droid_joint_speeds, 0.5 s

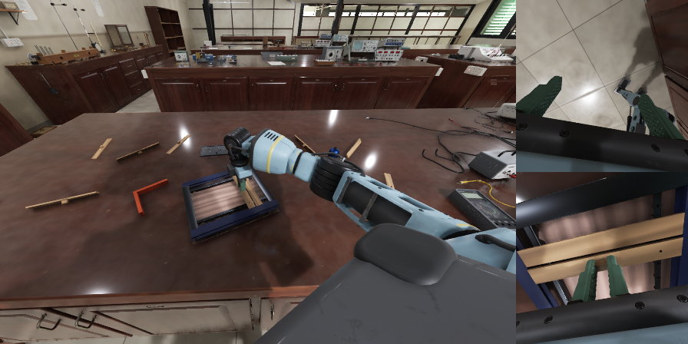R joints 97 25 -63 59 -116 93 -55, 649 -251 41, 1 0 -100, -99 12 -1, 17. L joints 65 128 -58 130 106 -60 27, 245 525 154, 0 0 -100, 34 -94 0, 110. Torso joints 380. Base. Head -32 40. Camera 196 -45 531, 65 -41 -65, -53 -85 0

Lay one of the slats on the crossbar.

[0.00, -0.01, 0.00, -0.05, 0.01, 0.00, -0.03, 1.00, 0.00, 0.00, 0.00, 0.00, 0.00, 0.00, 0.00, 0.00, 0.000, 0.000, 0.000, 0.000, 0.00, 0.00]
